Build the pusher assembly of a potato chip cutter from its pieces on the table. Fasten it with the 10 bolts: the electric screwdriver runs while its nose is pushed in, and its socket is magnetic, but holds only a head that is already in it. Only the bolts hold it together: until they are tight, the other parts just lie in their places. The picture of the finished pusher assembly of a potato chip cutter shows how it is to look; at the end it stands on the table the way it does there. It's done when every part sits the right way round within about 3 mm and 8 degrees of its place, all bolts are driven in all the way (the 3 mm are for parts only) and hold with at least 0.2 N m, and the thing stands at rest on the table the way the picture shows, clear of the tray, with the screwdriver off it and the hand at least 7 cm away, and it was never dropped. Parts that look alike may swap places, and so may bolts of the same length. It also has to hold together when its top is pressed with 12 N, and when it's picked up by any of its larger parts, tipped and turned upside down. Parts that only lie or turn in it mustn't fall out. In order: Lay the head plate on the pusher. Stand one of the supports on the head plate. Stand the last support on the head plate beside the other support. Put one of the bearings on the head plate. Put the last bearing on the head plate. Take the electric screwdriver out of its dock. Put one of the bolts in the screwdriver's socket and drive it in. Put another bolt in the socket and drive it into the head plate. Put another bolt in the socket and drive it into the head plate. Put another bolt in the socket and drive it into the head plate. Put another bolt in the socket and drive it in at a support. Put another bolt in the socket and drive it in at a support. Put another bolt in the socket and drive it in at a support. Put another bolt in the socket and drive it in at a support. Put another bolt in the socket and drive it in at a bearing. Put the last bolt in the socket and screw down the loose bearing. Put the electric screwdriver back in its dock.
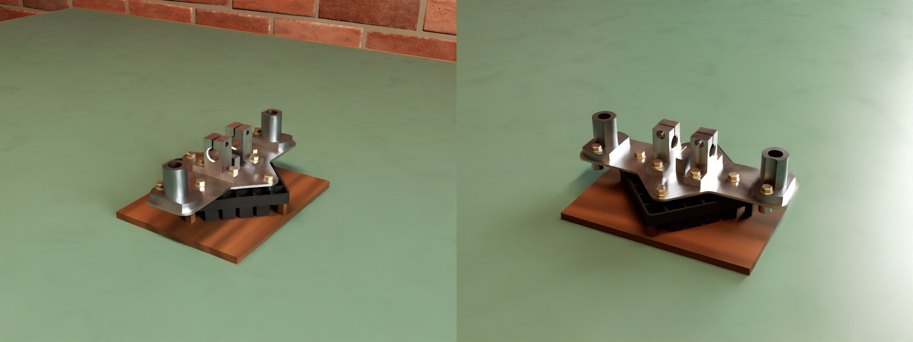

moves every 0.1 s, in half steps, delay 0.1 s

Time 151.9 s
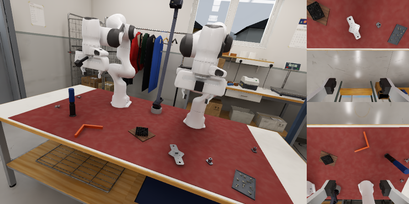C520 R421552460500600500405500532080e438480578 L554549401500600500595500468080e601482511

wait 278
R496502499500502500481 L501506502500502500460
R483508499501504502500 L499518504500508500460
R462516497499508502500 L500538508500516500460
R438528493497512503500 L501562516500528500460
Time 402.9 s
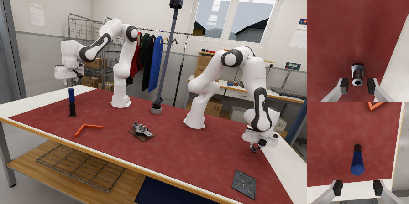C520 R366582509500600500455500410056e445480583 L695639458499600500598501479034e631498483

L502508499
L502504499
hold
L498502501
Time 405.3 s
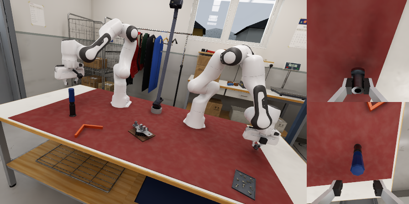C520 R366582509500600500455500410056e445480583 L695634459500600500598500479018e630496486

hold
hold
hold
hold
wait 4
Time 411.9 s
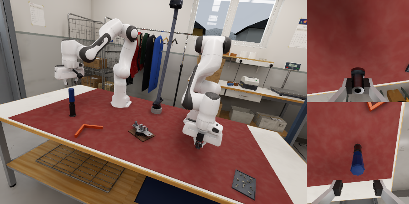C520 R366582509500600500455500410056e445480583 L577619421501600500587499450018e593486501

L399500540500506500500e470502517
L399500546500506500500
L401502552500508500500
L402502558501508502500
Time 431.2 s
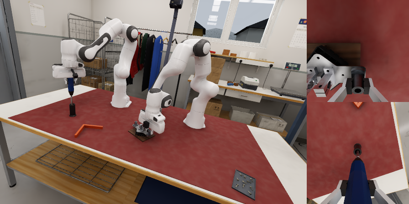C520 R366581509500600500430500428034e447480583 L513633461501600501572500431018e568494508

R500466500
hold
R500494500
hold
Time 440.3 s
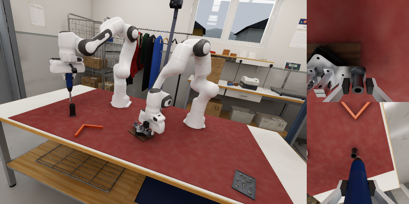C520 R370571496500600500433500426034e446480582 L513633461501600501572500430029e568494508

R540490403498492501500 L500492500
R543490406498492501500 L499482498
R548490409498492501500 L502470499
R554490413500492500500 L507458496500502500500
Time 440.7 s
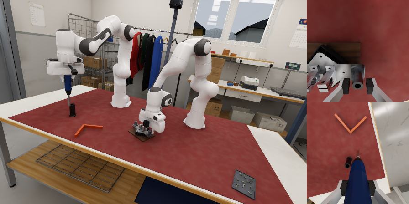C520 R379569476500600500437500422034e437480575 L513631461501600501572500430029e569493509

R559488418500492500500 L518452489500506500500
R564486421498492501500 L530454475500512500486
R569486421498492501500 L547464461500518500500
R572488427499492498500 L561478445500524500500
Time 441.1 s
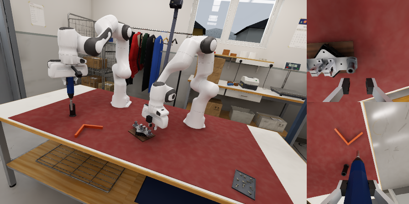C520 R392567458499600500442500419034e431482568 L518621458501600500567500426029e577488511

R578490431499492498500 L572492433502528499500
R579490437498492501500 L579500429502530499500
R586492446498490501500e483514470 L582502430500530500500
R590492457500490500500 L583500436498530501500
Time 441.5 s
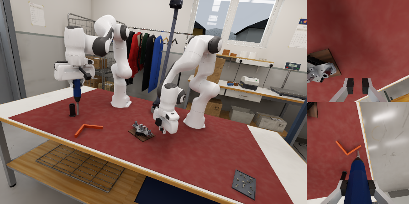C520 R409565444499600500447500415034e427485561 L534619444500600501549501413015e584487508

R592490467499490498500 L591500446500530500500
R599486475499490498500 L595500453499528498500
R600484485500490500500 L594504460499526498500
R602482491500488500500 L591506461500528500500
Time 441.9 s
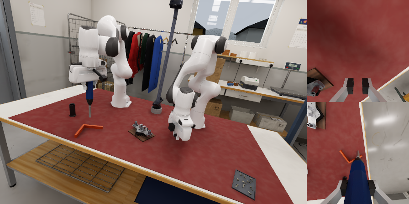C520 R429563438500600500453500412034e426487556 L553620433501600501529501404015e589486505

R603484495500488500500 L589508455500528500500e509504483
R602484493500488500500 L588508451498528501500
R602482485499488498500 L588510451498528501500
R591482477499488498500 L592512450499530498500
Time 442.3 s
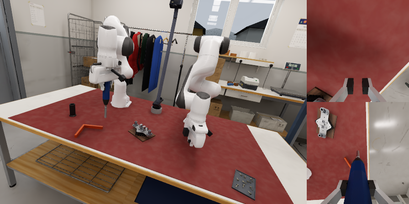C520 R451560437499600500461500408034e430487554 L572621424500600501507501400015e592487501

R578488473500490500500 L594512450499530498500
R561492472500492500500 L595510447500530500500
R543494477500494500500 L592510446500530500500
R523496485 L592510444500532500500
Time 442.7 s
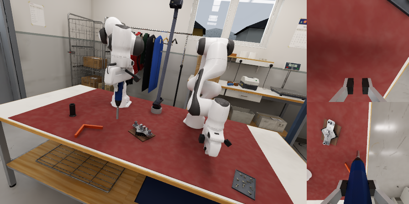C520 R466558432500600500467500406034e430491546 L590623415500600501487501401015e596489494

L591508442498532501500
R501498498 L591508442498530501500
L590510444498530499500
R500498500 L589510449499528498500
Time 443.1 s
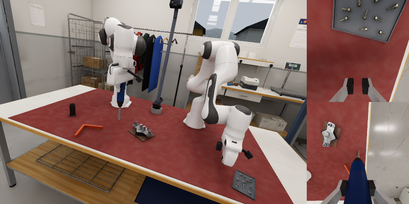C520 R469558430500600500468500405034e431493544 L609625403499600501463501407015e601494485

L582508453500526500500e523526464
L566506462498520501500
L547504474498514501500
L527502484498508501500
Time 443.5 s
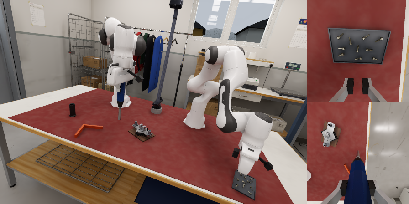C520 R469558430500600500468500405034e431493544 L627627393500600501446501416015e606499478

L510500493
hold
L500500500499500498500
hold
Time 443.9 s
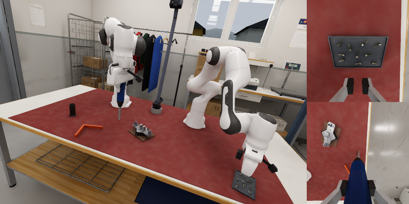C520 R469558430500600500468500405034e431493544 L630627391499600500443500418015e608500476

hold
hold
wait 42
L500500500500502500500
L501500496500510500500
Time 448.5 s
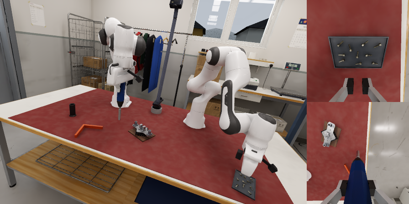C520 R469558430500600500468500405034e431493544 L630628391500600500442500418015e608500476

L504504491500522500500
L505508482500540500500
L507512475500556500500
L507512467500568500500
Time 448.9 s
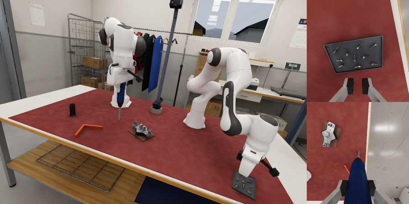C520 R469558430500600500468500405034e431493544 L631628389500600500430500429015e609502475

L511514466500572500500
L509516466501570502500
L510514470501562502500
L506510477498546501500e511518486
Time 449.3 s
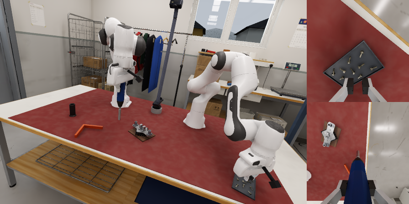C520 R469558430500600500468500405034e431493544 L633632381500600501402500479015e615506470

L504506484498530501500
hold
L502502499500502500500
hold
